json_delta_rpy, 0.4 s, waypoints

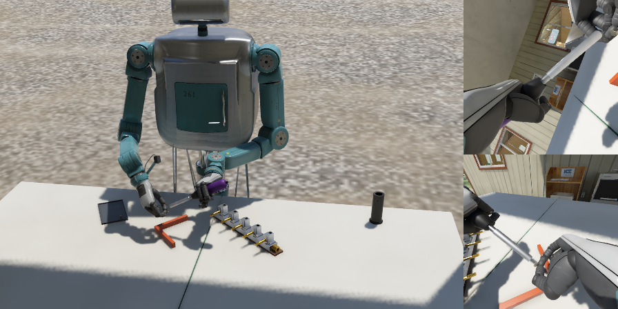R 442 -68 830, -19 60 -77, 98 8 -19, 0, tips 18 40 105, 20 54 107, 7 45 63. L 491 95 890, 72 32 -62, -69 30 -66, 0, tips 35 -64 103, 20 -37 68, 6 -37 67. Base. Camera 2022 437 1841, -89 -15 -43, -16 99 -2

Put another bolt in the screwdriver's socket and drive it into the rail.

{"right": {"position": {"x": 0.7, "y": 6.7, "z": 2.8}, "rotation": {"roll": 0.6, "pitch": 0.3, "yaw": -1.0}, "thumb": {"thumb_x": 0.9, "thumb_y": 4.0, "thumb_z": -2.1}, "index": {"index_x": 0.7, "index_y": -4.9, "index_z": -3.0}, "middle": {"middle_x": 0.0, "middle_y": 0.1, "middle_z": 0.0}}, "left": {"position": {"x": -0.4, "y": -0.2, "z": 0.3}, "rotation": {"roll": -0.1, "pitch": 0.2, "yaw": 0.0}, "thumb": {"thumb_x": -0.8, "thumb_y": -2.0, "thumb_z": -1.0}, "index": {"index_x": 1.4, "index_y": -8.2, "index_z": -10.6}, "middle": {"middle_x": -0.4, "middle_y": -9.8, "middle_z": -9.3}}}
